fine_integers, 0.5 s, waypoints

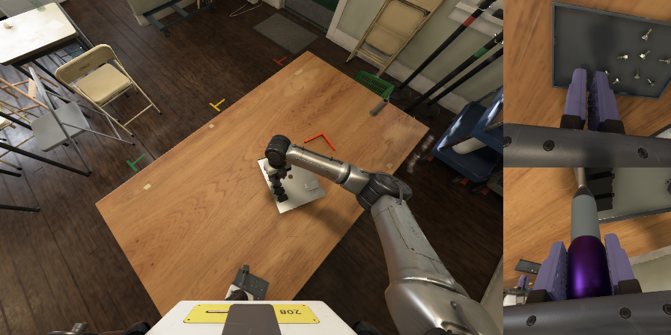R 438 -105 209, -24 -11 -96, 38 -92 0, 36. L -7 45 50, 5 -2 -100, -41 -91 0, 7. Base. Head 0 69. Camera 216 1 882, 36 0 -93, 0 -100 0
43752,-10519,20901,29995,5963,-4033,3603,-663,4546,4991,30624,-6598,841,702,0,0,0,20,12000

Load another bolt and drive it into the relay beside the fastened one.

43890,-11092,20177,30036,5936,-4315,139,-619,4324,5012,30610,-6593,850,851,4,-6,-2,27,12000
